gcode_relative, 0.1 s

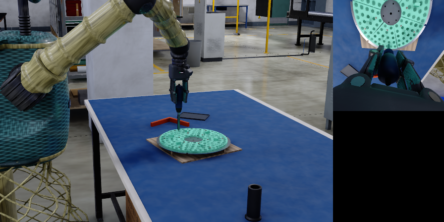R 662 52 180, 0 2 -100, -99 -15 0, 34. Base. Camera 370 -1765 646, 12 95 -27, 99 -13 0

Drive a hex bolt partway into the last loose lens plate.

G91 G1 X0.1 Y0.1 Z2.3 A0.0 B0.0 C0.0 S24.0
